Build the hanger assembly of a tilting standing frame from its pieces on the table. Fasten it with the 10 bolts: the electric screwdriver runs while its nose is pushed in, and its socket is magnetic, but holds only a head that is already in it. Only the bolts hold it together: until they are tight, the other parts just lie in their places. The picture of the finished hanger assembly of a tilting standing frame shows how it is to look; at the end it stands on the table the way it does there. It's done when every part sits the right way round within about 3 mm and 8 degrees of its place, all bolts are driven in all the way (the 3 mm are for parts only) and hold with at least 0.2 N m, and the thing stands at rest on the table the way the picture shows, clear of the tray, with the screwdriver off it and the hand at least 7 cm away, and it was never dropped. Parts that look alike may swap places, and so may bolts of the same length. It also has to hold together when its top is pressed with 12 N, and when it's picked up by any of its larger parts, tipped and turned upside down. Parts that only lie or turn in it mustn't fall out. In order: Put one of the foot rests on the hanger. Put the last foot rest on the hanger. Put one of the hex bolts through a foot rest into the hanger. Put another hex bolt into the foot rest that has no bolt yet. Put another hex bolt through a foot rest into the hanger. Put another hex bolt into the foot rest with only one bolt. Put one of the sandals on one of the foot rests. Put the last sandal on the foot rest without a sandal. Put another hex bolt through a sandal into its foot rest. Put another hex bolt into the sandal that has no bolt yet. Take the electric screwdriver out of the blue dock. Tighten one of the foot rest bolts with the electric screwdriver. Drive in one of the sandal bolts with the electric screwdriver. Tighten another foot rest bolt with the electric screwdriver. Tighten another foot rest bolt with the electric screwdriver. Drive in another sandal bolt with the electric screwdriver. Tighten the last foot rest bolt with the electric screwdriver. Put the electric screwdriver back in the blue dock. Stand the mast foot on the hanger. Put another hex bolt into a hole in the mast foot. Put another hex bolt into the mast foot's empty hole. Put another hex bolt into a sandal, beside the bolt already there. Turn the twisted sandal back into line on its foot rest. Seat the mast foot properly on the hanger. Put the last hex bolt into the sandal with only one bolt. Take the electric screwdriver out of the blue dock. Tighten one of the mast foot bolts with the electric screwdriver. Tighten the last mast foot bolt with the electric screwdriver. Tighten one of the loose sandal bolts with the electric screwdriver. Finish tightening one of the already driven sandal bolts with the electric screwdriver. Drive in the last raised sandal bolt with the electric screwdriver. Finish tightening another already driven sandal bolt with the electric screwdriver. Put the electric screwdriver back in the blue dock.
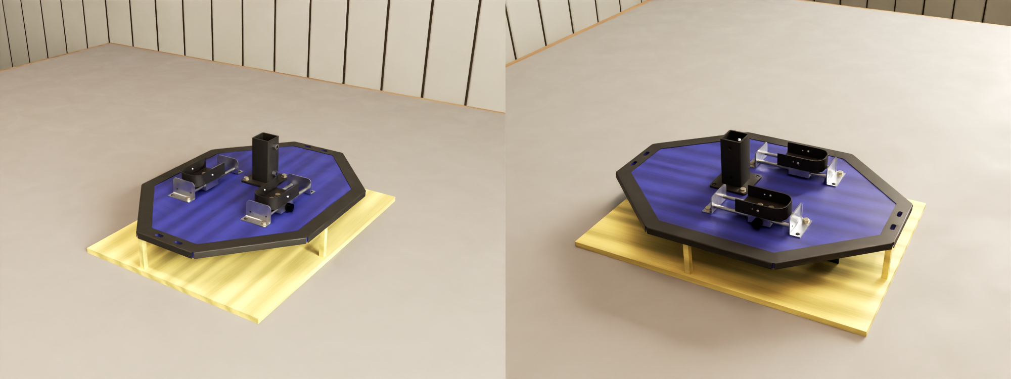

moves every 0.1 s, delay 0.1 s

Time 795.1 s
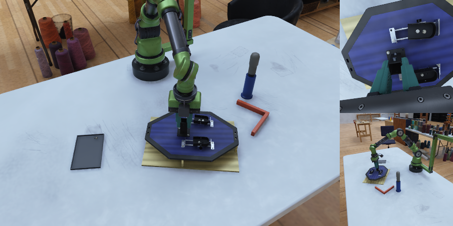C543 R507671419500600509600500492022e487580481

hold
hold
hold
hold
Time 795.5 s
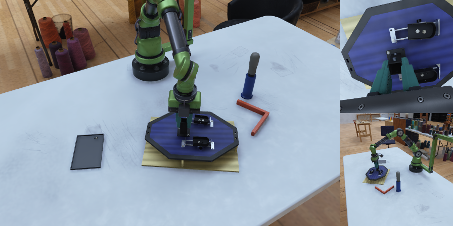C543 R507671419500600509600500492022e487580481

hold
hold
hold
hold
